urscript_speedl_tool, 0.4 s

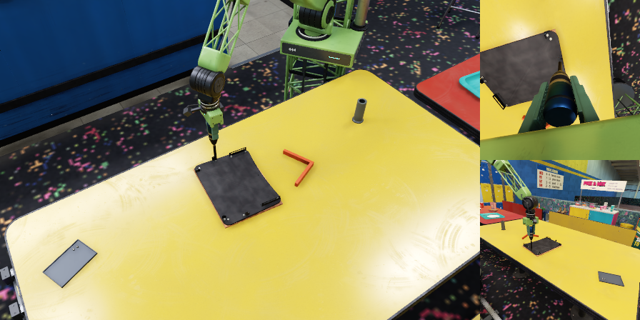R -130 1055 1102, 0 100 0, -44 0 90, 36. Base. Camera 1971, -2 73 68, 100 3 0

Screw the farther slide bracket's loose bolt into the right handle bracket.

speedl(in_tool([-0.004, -0.001, -0.005, 0.00, 0.00, 0.00]), a=5)
rq_move(192)
set_base([0.000, 0.000, 0.000])
